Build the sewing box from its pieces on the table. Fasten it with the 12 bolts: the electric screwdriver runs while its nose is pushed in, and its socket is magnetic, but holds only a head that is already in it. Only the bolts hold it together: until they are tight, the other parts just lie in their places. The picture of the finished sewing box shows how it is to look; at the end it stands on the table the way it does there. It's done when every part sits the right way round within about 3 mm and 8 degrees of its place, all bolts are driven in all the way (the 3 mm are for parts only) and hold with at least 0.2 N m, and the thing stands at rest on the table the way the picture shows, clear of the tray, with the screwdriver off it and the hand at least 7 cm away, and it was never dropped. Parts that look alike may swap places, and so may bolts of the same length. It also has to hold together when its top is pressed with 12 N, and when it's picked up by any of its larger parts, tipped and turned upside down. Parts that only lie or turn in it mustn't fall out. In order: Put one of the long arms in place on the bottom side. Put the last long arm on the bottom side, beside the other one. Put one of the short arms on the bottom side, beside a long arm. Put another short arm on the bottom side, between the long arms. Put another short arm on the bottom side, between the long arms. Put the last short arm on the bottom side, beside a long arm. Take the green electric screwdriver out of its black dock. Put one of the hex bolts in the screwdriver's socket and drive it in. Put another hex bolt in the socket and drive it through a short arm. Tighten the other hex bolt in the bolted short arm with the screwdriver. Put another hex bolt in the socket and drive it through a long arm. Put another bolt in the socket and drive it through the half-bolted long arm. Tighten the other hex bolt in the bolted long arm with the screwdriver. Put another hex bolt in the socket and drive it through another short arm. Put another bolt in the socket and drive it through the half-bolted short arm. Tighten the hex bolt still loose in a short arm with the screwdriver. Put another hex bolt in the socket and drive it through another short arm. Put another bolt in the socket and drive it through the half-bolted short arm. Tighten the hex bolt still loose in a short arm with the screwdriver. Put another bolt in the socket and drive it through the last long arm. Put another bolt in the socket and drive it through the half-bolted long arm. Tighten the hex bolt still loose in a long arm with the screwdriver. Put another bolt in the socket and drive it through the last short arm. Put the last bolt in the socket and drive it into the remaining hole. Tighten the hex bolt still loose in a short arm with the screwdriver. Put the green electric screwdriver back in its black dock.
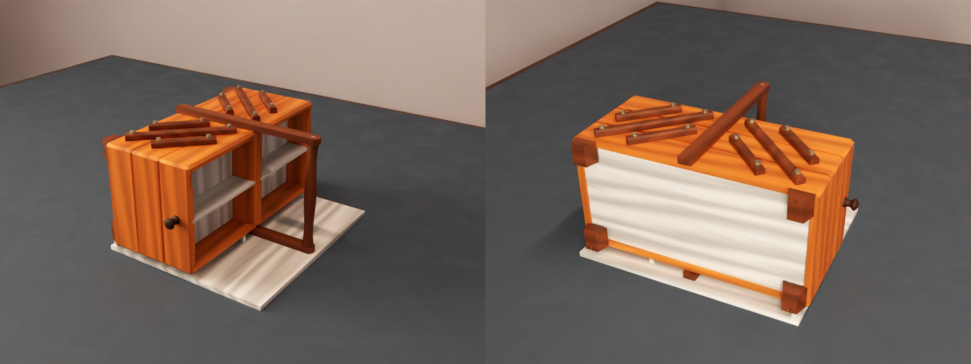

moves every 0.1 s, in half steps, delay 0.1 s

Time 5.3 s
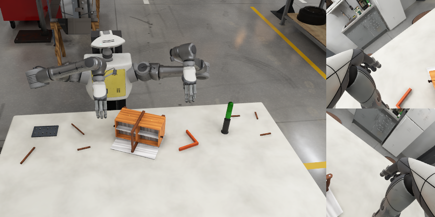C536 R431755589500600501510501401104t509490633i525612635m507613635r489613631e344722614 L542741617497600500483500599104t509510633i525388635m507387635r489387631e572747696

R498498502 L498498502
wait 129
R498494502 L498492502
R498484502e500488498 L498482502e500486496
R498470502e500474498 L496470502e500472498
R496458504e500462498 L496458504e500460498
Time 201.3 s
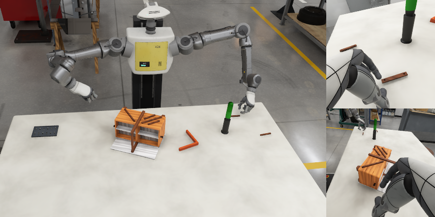C536 R408758616501591542595512472012t516531622i518571624m507547580r489543571e352728677 L645822689456590501480489597012t516469622i518429624m507453580r489456571e640706762

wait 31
L498498502t500501500
L492500499t499504500i499496500
L486502495t499505500
L477506490i499496500
L465510488
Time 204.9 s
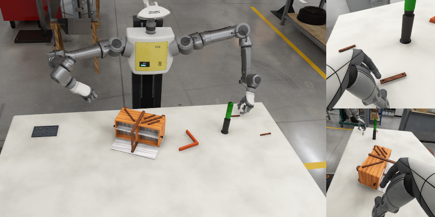C536 R408758616501591542595512472012t516531622i518571624m507547580r489543571e352728677 L644822688456590501480489597018t516473622i517425624m507453580r489456571e640706761

L461512487
L465510488
L476512492
L488514497
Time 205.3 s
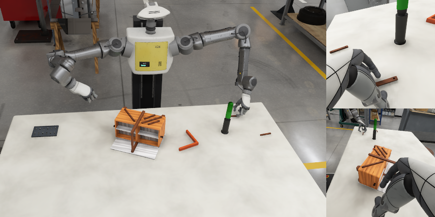C536 R408758616501591542595512472012t516531622i518571624m507547580r489543571e352728677 L636826685456590501480489597019t516474622i517424624m507453580r489456571e641707760

L496512500
L498508502
L500504506
L499500512
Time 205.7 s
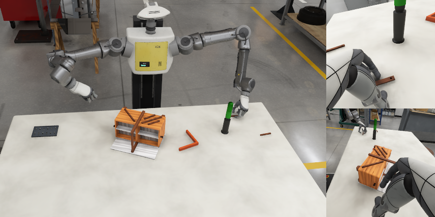C536 R409758616501591542595512472012t516531622i518571624m507547580r489543571e352728677 L635828685456590501480489597019t516474622i517424624m507453580r489456571e641708758

L497496514
L497494514
L497494512
L497494512
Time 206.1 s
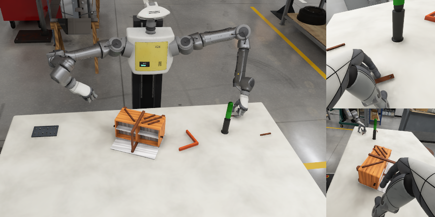C536 R408758616501591542595512472012t516531622i518571624m507547580r489543571e352728677 L635827688456590501480489597020t516474622i517424624m507453580r489456571e641707760

L497494514
L497494514
L497496510
L498500506
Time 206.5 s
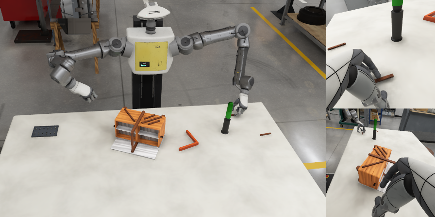C536 R408758616501591542595512472012t516531622i518571624m507547580r489543571e352728677 L635826690456590501480489597020t516474622i517424624m507453580r489456571e640706762

L500506500
L500510496
L498504502
L497498510
